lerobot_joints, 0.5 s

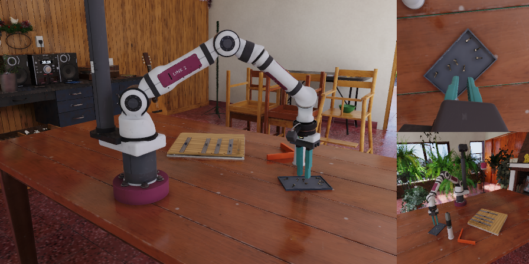R joints 50 53 77 -9 53 -57, 341 -382 47, 10 -2 -99, -18 -98 1, 16. Camera -596 -710 457, 75 60 -28, 63 -78 -1
{"j1.pos": 49.9, "j2.pos": 53.2, "j3.pos": 76.8, "j4.pos": -9.0, "j5.pos": 53.0, "j6.pos": -56.5, "grip.pos": 20}

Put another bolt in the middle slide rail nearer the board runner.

{"j1.pos": 49.4, "j2.pos": 57.9, "j3.pos": 74.5, "j4.pos": -8.1, "j5.pos": 50.2, "j6.pos": -54.9, "grip.pos": 13}
